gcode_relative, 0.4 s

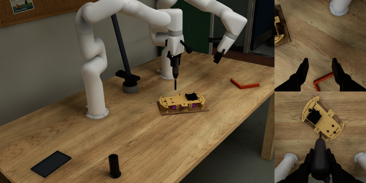R 329 42 256, 0 1 -100, -2 -100 -1, 33. L 401 381 190, -39 -22 -89, -49 87 0, 60. Camera 1227 -1187 815, -63 64 -44, 73 68 -6

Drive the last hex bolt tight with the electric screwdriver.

T1 G91 G1 X12.2 Y15.8 Z-13.1 A-0.3 B0.2 C-0.6 S0.0
T2 G91 G1 X0.0 Y0.2 Z0.0
